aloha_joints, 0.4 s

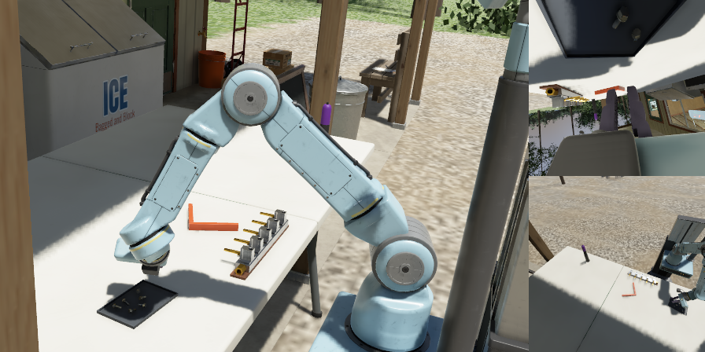R joints -15 43 7 112 -88 62 -46, 556 36 67, 26 -65 -71, 94 33 3, 14. Torso joints 457. Base. Camera -12 1024 720, 31 -88 -36, -93 -36 9
[-0.254, 0.747, 0.122, 1.961, -1.536, 1.082, -0.805, 0.19, 0.457, 0.000, 0.000, 0.000]

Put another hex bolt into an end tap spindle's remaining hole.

[-0.362, 0.865, 0.089, 1.840, -1.548, 1.202, -0.844, 0.19, 0.457, 0.000, 0.000, 0.000]
